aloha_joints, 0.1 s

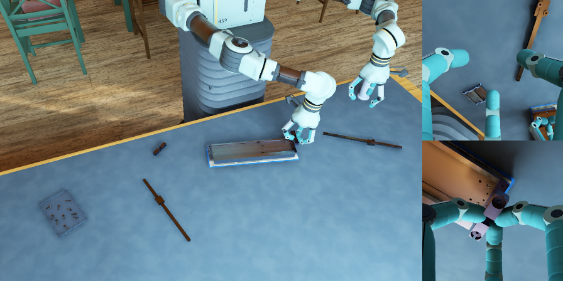R joints 85 -11 -101 44 -126 107 127, 568 55 47, -2 -17 -98, 26 95 -17, 7, tips 0 -16 133, 8 6 131, -6 6 131. L joints 89 49 -86 86 -129 113 0, 548 330 140, 0 0 -100, 100 0 0, 59, tips 0 38 146, 33 -19 147, -32 -19 147. Torso joints 305. Base. Camera 1280 -539 986, -63 24 -73, 36 93 0
[1.547, 0.854, -1.496, 1.507, -2.250, 1.981, -0.003, 0.42, 0.000, 0.038, 0.146, 0.033, -0.019, 0.147, -0.032, -0.019, 0.147, 1.479, -0.196, -1.756, 0.774, -2.191, 1.876, 2.221, 0.05, 0.000, -0.016, 0.133, 0.008, 0.006, 0.131, -0.006, 0.006, 0.131, 0.305, 0.000, 0.000, 0.000]

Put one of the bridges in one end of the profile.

[1.546, 0.854, -1.496, 1.507, -2.249, 1.980, -0.003, 0.42, 0.000, 0.038, 0.147, 0.033, -0.019, 0.147, -0.032, -0.019, 0.147, 1.476, -0.195, -1.755, 0.779, -2.193, 1.871, 2.226, 0.00, 0.000, -0.010, 0.130, 0.005, 0.003, 0.129, -0.002, 0.002, 0.128, 0.305, 0.000, 0.000, 0.000]
